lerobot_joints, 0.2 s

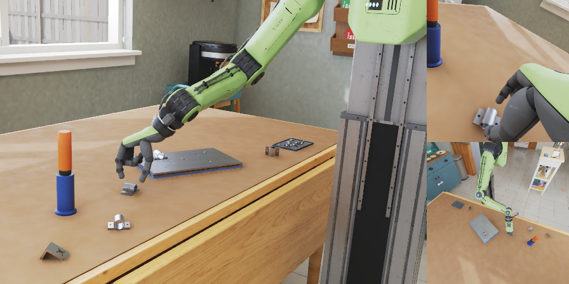R joints -10 39 88 -60 91, 407 -500 45, 21 3 -98, 27 -96 3, 25, tips 15 19 124, 15 75 126, 7 43 74, -10 40 66. Torso joints 794. Base. Camera 1346 330 466, -82 -52 -25, -54 84 5
{"j1.pos": -10.4, "j2.pos": 38.9, "j3.pos": 87.7, "j4.pos": -60.3, "j5.pos": 91.3, "grip.pos": 26, "thumb_x.pos": 15.1, "thumb_y.pos": 18.6, "thumb_z.pos": 124.0, "index_x.pos": 15.3, "index_y.pos": 74.9, "index_z.pos": 125.6, "middle_x.pos": 6.5, "middle_y.pos": 43.2, "middle_z.pos": 74.3, "ring_x.pos": -10.1, "ring_y.pos": 40.5, "ring_z.pos": 65.8, "t1.pos": 794.2, "forward.pos": 0.0, "left.pos": 0.0, "turn_left.pos": 0.0}

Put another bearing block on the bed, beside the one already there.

{"j1.pos": -9.4, "j2.pos": 37.8, "j3.pos": 84.8, "j4.pos": -57.9, "j5.pos": 89.9, "grip.pos": 26, "thumb_x.pos": 15.2, "thumb_y.pos": 18.3, "thumb_z.pos": 124.1, "index_x.pos": 15.3, "index_y.pos": 75.0, "index_z.pos": 125.6, "middle_x.pos": 6.5, "middle_y.pos": 43.2, "middle_z.pos": 74.4, "ring_x.pos": -10.1, "ring_y.pos": 40.5, "ring_z.pos": 65.9, "t1.pos": 794.2, "forward.pos": 0.0, "left.pos": 0.0, "turn_left.pos": 0.0}
